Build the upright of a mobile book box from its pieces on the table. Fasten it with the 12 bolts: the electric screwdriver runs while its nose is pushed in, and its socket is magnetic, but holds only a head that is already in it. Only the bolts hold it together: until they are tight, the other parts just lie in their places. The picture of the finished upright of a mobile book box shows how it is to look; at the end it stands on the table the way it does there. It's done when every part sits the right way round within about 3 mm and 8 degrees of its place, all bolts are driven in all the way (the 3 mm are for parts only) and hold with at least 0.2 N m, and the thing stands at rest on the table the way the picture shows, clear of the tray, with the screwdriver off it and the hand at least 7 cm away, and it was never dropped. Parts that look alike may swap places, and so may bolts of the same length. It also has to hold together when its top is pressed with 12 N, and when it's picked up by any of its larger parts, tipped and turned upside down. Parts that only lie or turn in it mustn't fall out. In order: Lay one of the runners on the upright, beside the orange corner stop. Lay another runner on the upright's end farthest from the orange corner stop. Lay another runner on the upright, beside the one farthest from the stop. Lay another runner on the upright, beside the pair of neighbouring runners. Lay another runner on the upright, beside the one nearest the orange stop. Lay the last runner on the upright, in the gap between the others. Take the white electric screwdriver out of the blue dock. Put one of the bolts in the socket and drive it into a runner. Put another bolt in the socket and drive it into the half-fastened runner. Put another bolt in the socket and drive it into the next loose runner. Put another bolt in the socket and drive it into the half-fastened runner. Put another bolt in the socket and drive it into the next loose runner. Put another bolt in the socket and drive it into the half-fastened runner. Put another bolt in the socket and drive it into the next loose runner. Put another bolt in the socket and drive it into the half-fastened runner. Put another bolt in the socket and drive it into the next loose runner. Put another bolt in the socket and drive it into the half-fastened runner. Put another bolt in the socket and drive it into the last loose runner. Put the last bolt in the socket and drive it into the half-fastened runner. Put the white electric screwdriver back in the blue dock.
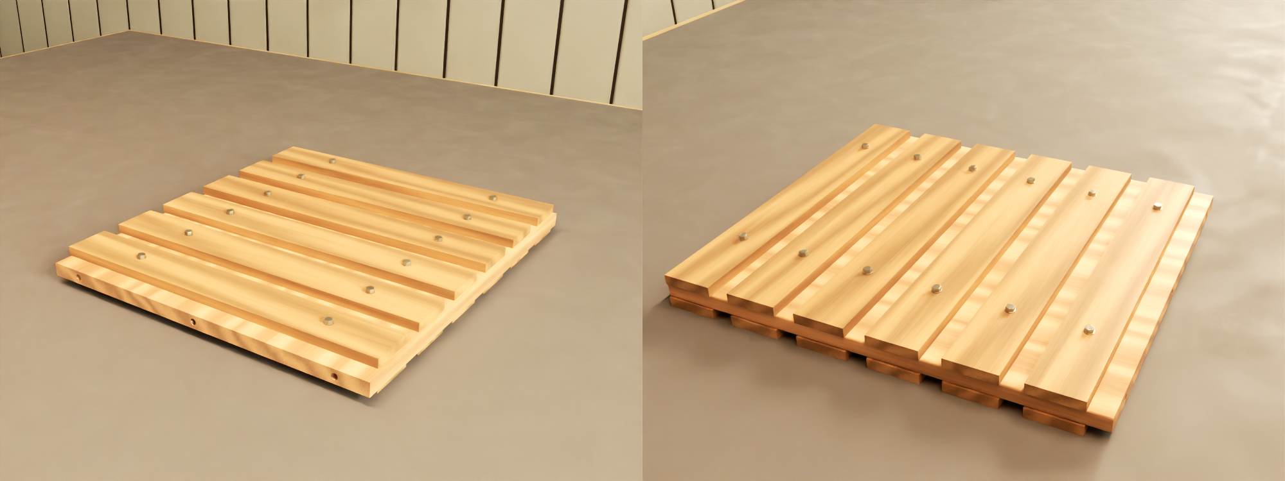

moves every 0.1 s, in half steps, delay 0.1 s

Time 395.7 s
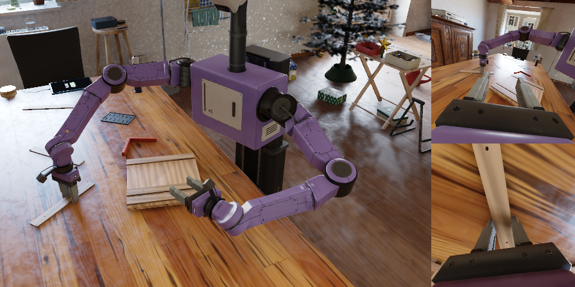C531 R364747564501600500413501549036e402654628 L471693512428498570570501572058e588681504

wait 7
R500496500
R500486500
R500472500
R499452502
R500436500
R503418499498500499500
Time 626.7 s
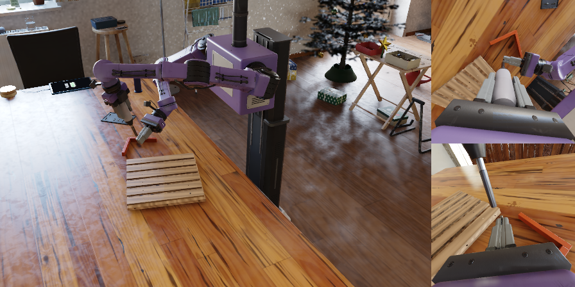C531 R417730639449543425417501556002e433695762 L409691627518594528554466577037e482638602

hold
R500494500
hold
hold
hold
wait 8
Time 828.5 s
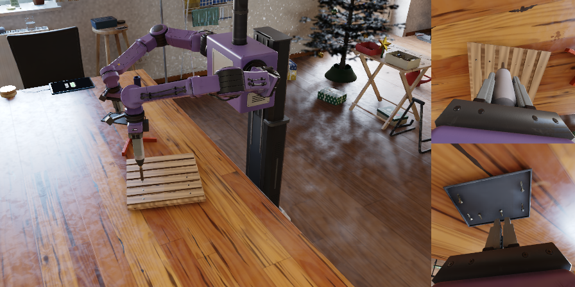C531 R378742734507598519404501528009e430657777 L428706580498600500490500599037e510634571

L499508502
L499510502
L499508502
hold
L500498500
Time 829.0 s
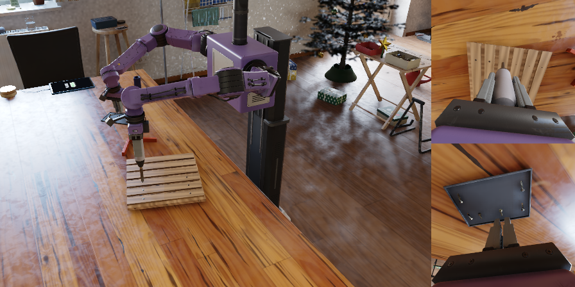C531 R378742734507598519404501528009e430657777 L428707580499600499489501599037e510634571

hold
hold
hold
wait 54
R501504498500502500500 L500502500
R500510494500504500500 L500506500
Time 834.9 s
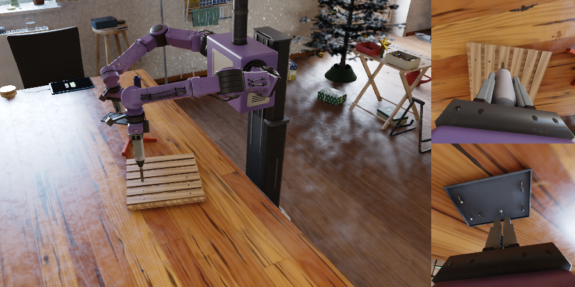C531 R378742734507598519404501528009e430657777 L428707580498600500490500599037e510634571

R499514493500506500500 L500508500
R498514495 L500512500
R497512497 L500512500
R499510497500502500500 L499512502
R498508499
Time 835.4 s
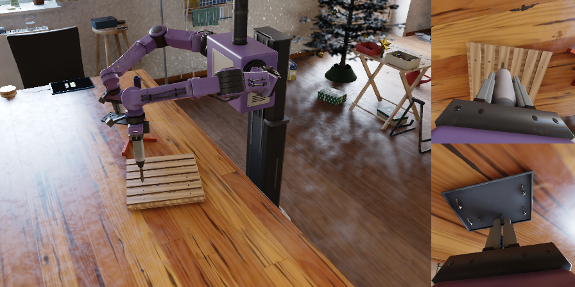C531 R378745733508598519405501531009e429659775 L428708580498600499489500599037e510635571

hold
hold
R498500499500500500503
R501500498500500500503
R500500500500500500495 L500508500
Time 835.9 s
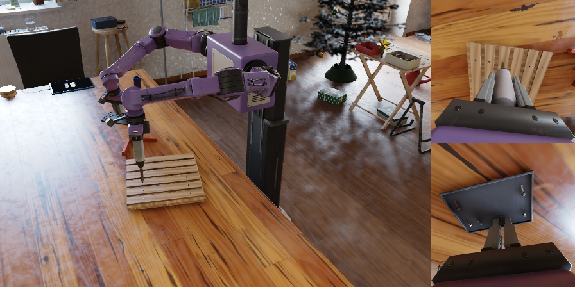C531 R378745733508598519405501531004e429659775 L428708580498600499490501599037e510635571

hold
R498500499
hold
L498508499
R499500497
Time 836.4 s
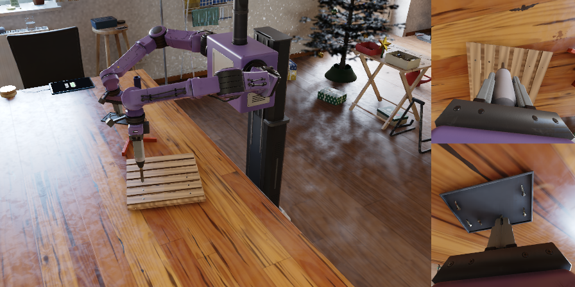C531 R377745733508598519405501531004e429659775 L428708580498600499489500599037e510635571

R498500495
R497502492 L499508502
R498502490
R498502490 L500508500
R497500492
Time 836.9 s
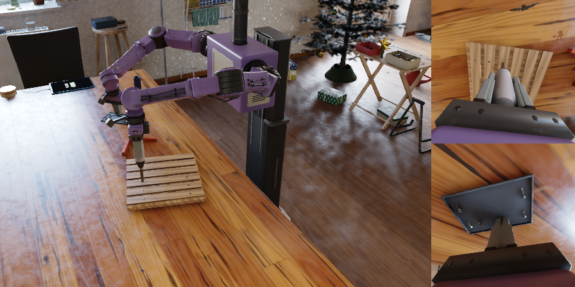C531 R377746731508598519405501531004e428659774 L428708581499600499490501599037e509635571

R497500492 L501508498
R497500492
R498502495492500503500
R499502497480500507500
R500504500472500510500 L498508499
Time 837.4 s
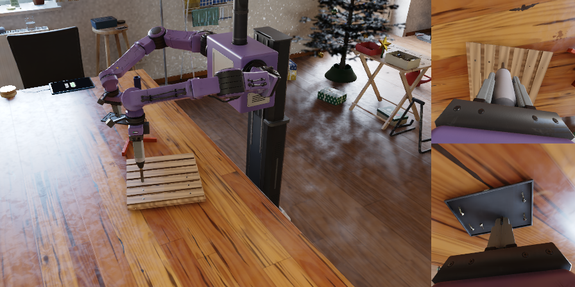C531 R377746730506599515405501531004e429659775 L428708580498600500490500599037e510635571

R500504500468500510500
R500504500475500507500
R499506502
L498508499
hold
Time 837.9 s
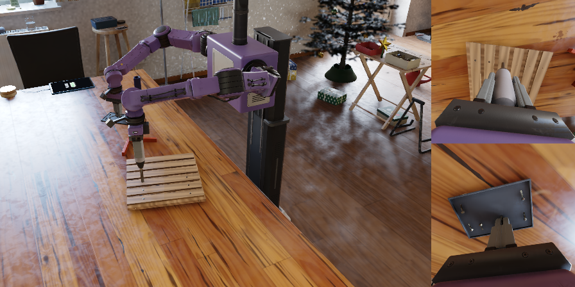C531 R377747730501600499405501531004e434661782 L428708580499600500489500599037e509635571

hold
L500508500
R500500500500500500495
L498508499
L498508499
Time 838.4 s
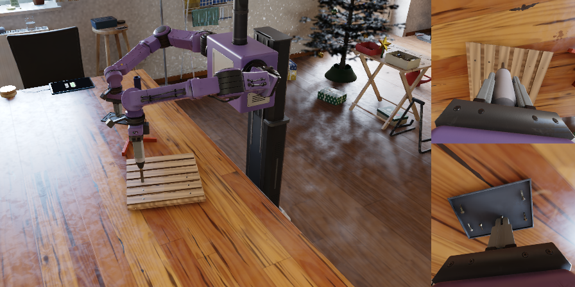C531 R377747730501600499405501531002e434661783 L428709580499600500490500599037e509635571

hold
R498502499
L500510500
R498500499
R498494499
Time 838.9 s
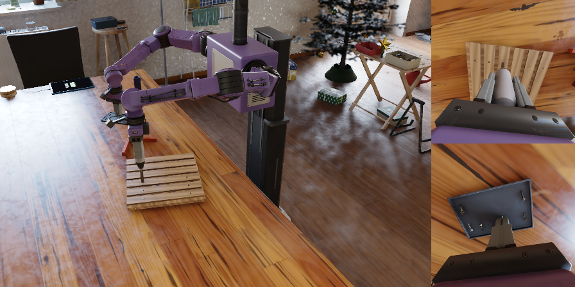C531 R377747730501600499405501531002e434661783 L428709580499600499490500599037e509635571

R498488499
R498484499 L498510499
R498486499
R500490500
hold
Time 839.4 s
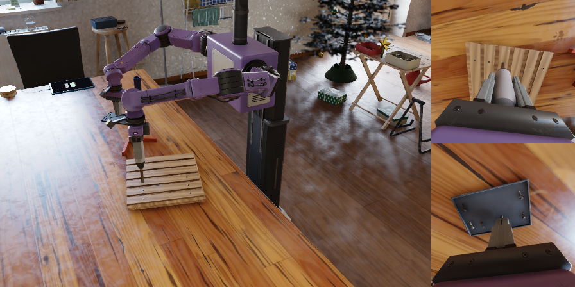C531 R377744730501600499405501531002e434660783 L428709580499600500489500599037e509635571

hold
R498502499
hold
hold
hold
hold
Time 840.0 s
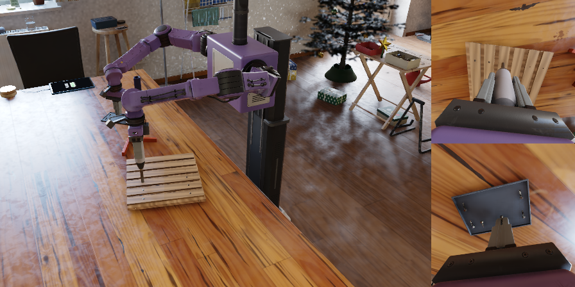C531 R377744730501600499405501531002e434660783 L428709580499600500490500599037e509635571

hold
hold
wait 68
R499498497 L497508501
R500488496 L497496501
R502474490499500502500 L497478503
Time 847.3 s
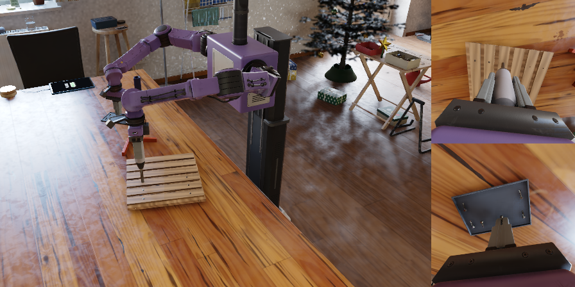C531 R377743730501600499405501531002e434660783 L428709580499600499489501599037e509635571

R512464472492502503500 L495454513504506500500
R522460448484504506500 L487432531508514501500
R537470422476506512500 L478430564515528500500
R545484402469508517500 L467450595519540495500
R551494389464508518500 L454468615522548494500
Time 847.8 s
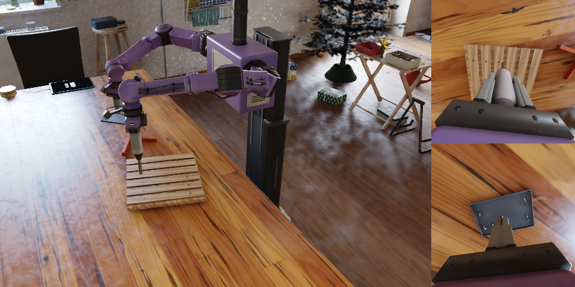C531 R381737720496599490406499533002e436659786 L425699587499600505500495600037e506632575

R551498387461510516500 L449476624525552493500
R556496387460510518500 L447480623526552494500
R560494386460510518500 L451476618526552494500
R562494383459508520500e496524494 L455476607524548495500
R559496379460508518500 L460476596521542496500e438520582
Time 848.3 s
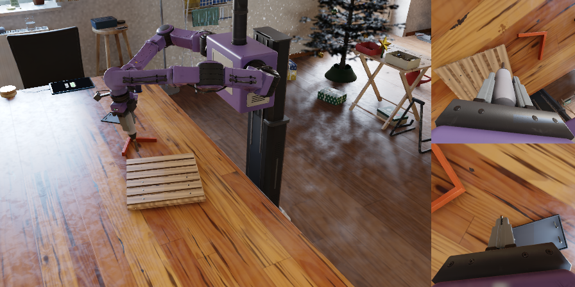C531 R392736695480591464409497541002e437661787 L414694613511597522537475590037e489635591

R556498380462508519500e483534473 L470484578516534498500
R555494382462510519500 L479484556513524499500
R557496385460510518500 L489494532509514499500
R555492384459510520500 L496494514504506500500
R556494387459508520500
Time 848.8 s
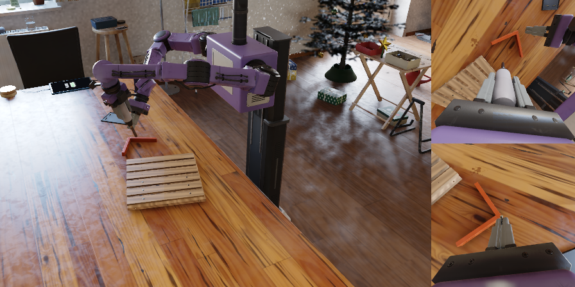C531 R404735670466574443412497548002e432670779 L409691627518594530554465577037e482638602

R558494388461508521500
R556494391462508519500e494588432
R554494397464510518500
R544488414470508514500
R530478432478506510500
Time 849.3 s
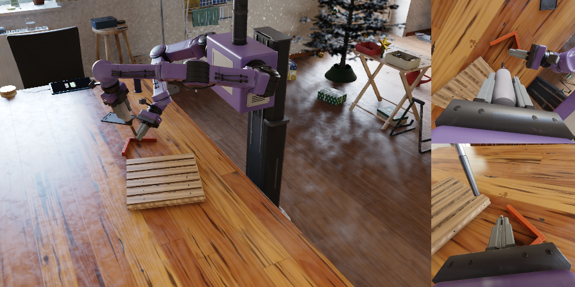C531 R415734646453551428416499554002e430686765 L409691627518594529554465577037e482638602

R514472456486504507500
R504470474
R499478487
hold
hold
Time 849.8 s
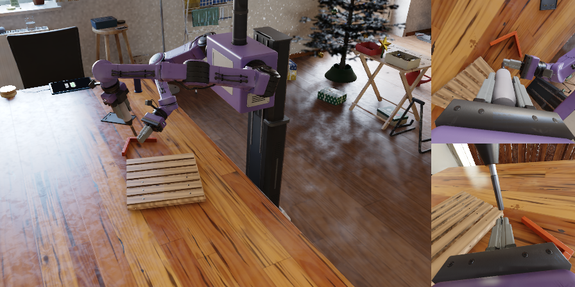C531 R418729638449543425417500556002e430688759 L409691627518594529554465577037e482638602

hold
hold
R502498501
hold
R500500500
hold
R500500500
R502498501
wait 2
R500500500
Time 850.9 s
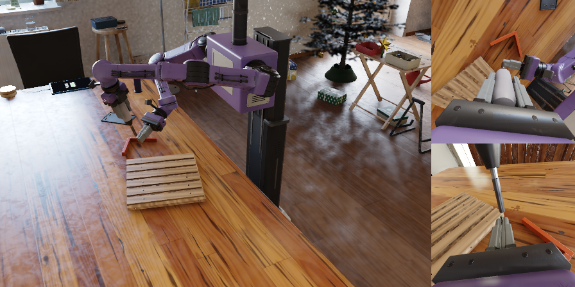C531 R418729638449543425417500556002e430688759 L409691627518594529554465577037e482638602

hold
hold
R502498501
hold
hold
R500500500
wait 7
R502498501
hold
hold
R500500500
hold
hold
hold
hold
R498496499
R494492498
R493488497
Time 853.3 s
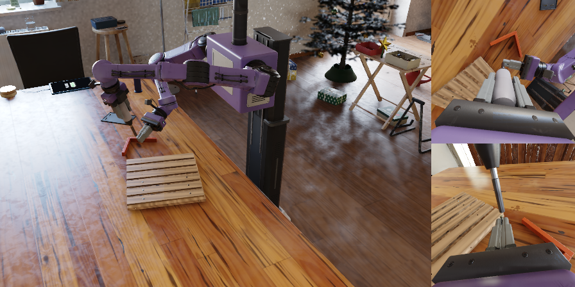C531 R417728638449543425417500556002e429688759 L409691627518594529554465577037e482638602

R493488497
R495486496
R497486497
R498484495
R498482495
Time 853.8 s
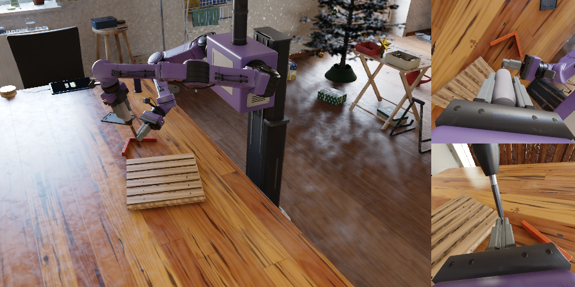C531 R416726637449544426417500556002e429686759 L408691627518594529554466577037e482638602

R496480494
R495480496
R497482497
L503504503
hold
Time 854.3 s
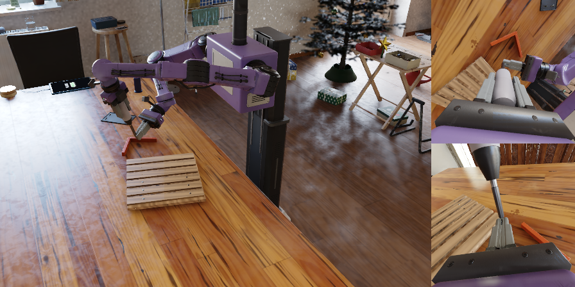C531 R416724637450544426417500556001e428685758 L408690626518594529554466577037e482638602

R500490496
R498492495
R495494496
hold
R496494500
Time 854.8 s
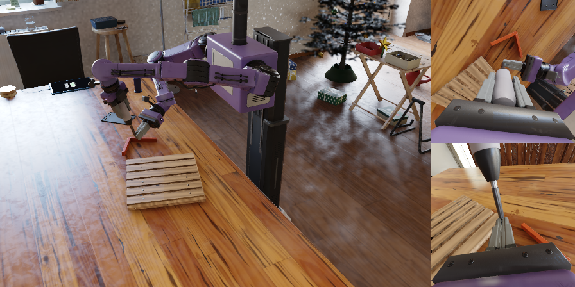C531 R416724636450544426417500556002e428685758 L408690626517594529554466577037e482638602

R499496502
R500500500
R502502501
R502502501
hold
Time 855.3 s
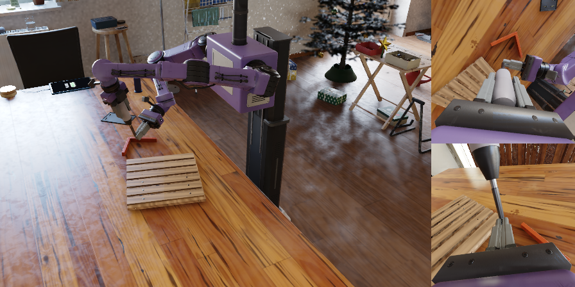C531 R416725637450544426417500556002e428686759 L408690626517594529554466577037e482638602

R500498500
hold
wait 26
R500502500
R502506501
R505510504
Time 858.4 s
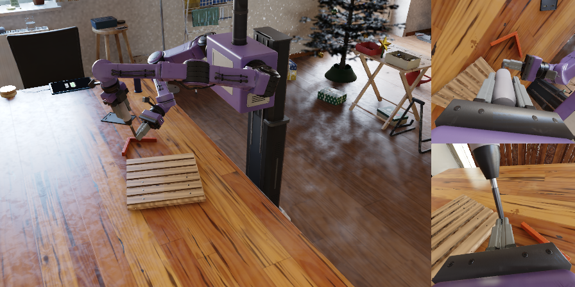C531 R416726637449543425417500556002e429686759 L408691627517594529554466577037e482638602

R507512505
R507516505
R506516507
hold
R501504503
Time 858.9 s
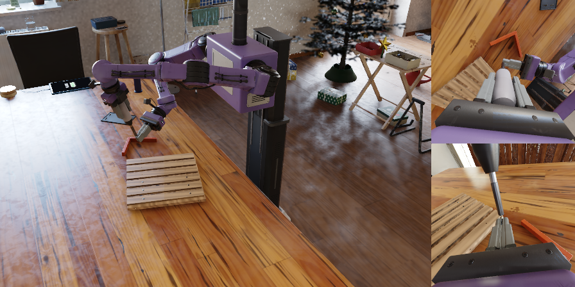C531 R417728638449543425417500556002e429687760 L409691627518594530554465577037e482638602

hold
hold
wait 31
R502498501
R501496498497500501500
R501494498497500503500
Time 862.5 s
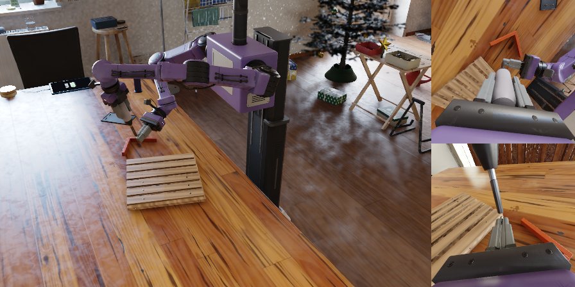C531 R417728638449542425417500556002e429688760 L409691627518594529554465577037e482638602

R499492497494500504500
R499490497494500504500
R497488497
R497486497
R497484497
